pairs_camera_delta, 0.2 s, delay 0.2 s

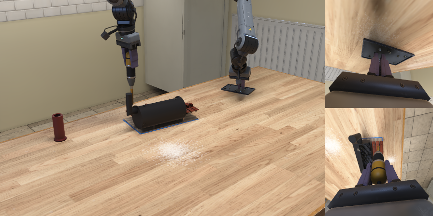R -122 -176 1491, 10 89 45, -64 -29 71, 36. L 392 -112 1887, 23 59 77, -92 -14 38, 8. Base. Camera 647, -1 -93 -38

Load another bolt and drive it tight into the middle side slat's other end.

R: position x=+1 y=+2 z=+0 grip=-36 | L: position x=+0 y=+0 z=+0 rotation rx=-0.1 ry=+0.0 rz=+0.0 grip=+1 | base forward=+0 left=+0 turn_left=+0.0
